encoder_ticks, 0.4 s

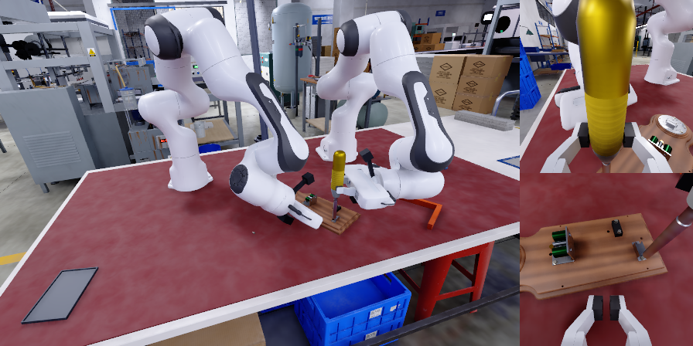R joints 12 33 16 126 76 40 31, 485 -27 46, -19 73 -66, 96 27 2, 7. L joints 23 39 -13 118 92 101 24, 523 56 143, -26 -96 4, -97 26 0, 33. Camera 1099 -321 519, -87 22 -44, 28 96 -6
2189,2421,2236,3477,2913,2505,2403,7,2313,2492,1895,3388,3100,3196,2323,33

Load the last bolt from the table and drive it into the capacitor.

2278,2296,2123,3598,2648,2360,2552,9,2313,2490,1895,3389,3100,3195,2323,0
